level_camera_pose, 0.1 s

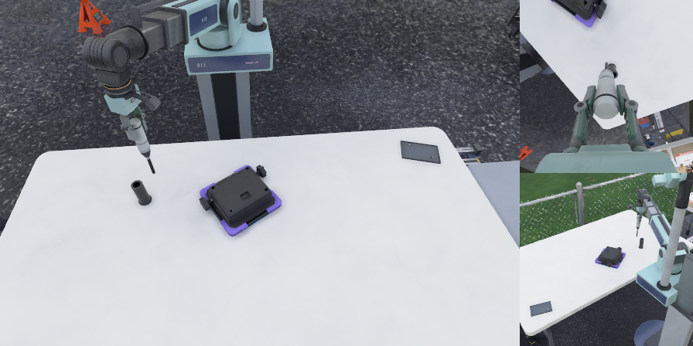R -347 611 620, -1 100 -5, -33 -5 -94, 33. Base. Camera 949, 0 79 61, 100 0 0
R413653405499600495467495406033 B500500500

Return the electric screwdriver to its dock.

R397654402500600498459498409000
